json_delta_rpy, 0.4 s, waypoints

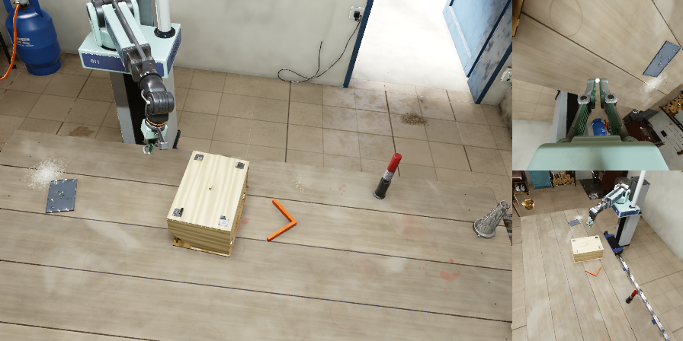R 522 239 180, 4 -26 -97, 58 -78 23, 6. Base. Camera 1567 637 1339, -66 -1 -75, -10 99 8

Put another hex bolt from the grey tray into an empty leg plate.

{"arm": {"position": {"x": -27.3, "y": 134.8, "z": 20.0}, "rotation": {"roll": 20.8, "pitch": -10.6, "yaw": -20.5}, "grip": 0.00}}
